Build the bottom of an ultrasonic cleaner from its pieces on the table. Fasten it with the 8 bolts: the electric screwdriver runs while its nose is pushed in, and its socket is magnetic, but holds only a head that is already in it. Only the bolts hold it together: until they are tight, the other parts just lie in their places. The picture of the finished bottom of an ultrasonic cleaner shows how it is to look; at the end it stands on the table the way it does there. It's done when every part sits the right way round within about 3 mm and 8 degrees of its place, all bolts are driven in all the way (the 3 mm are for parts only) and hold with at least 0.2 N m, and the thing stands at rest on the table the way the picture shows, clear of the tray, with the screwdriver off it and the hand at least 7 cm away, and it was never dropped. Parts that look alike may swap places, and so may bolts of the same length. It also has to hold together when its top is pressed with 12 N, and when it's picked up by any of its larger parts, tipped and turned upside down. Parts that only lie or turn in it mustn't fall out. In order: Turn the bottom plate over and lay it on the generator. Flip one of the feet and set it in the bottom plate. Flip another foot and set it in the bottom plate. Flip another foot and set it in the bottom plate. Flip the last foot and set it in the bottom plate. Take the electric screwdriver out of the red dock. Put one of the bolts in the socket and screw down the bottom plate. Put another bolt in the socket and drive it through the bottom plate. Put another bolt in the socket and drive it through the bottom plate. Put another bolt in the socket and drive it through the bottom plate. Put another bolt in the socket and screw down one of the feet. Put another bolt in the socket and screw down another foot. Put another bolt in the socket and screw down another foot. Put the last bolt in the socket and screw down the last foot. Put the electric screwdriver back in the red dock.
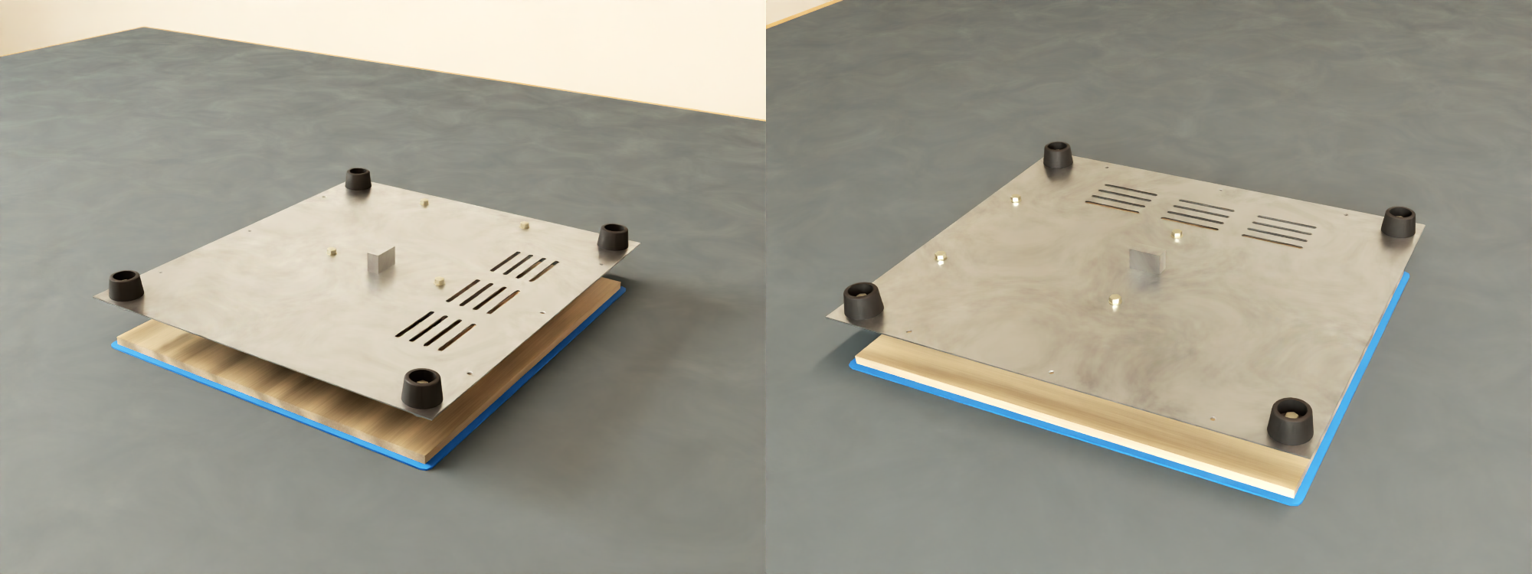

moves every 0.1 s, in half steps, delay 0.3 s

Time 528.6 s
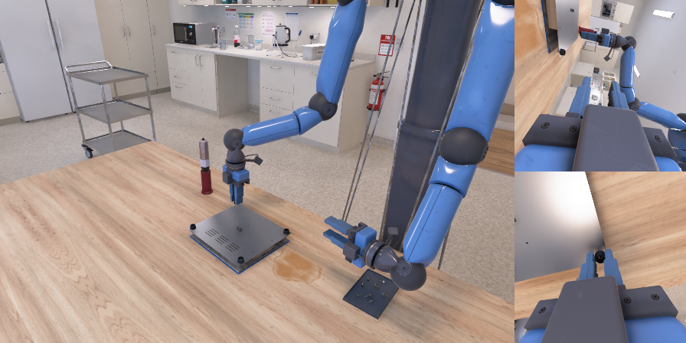C526 R483658518500600501438499578017e556577539 L548633446437500578500400500032e621574439

R500500500
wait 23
R504500502
R511502507
R513506510
R508508506
R504508502
R501506502
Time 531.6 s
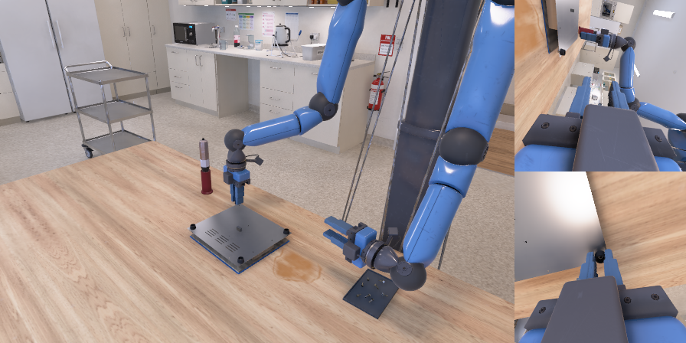C526 R484658518500600501438499578017e558577539 L548633446437500578500400500032e621574439

R500506500
R500506500
R500504500
hold
R500500500500500500514
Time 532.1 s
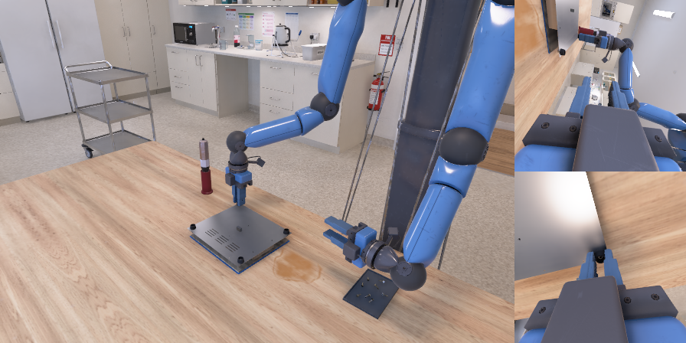C526 R485660519500600501438499578017e558577539 L548633446437500578500400500032e621574439

R500500500500500500510
hold
hold
hold
hold
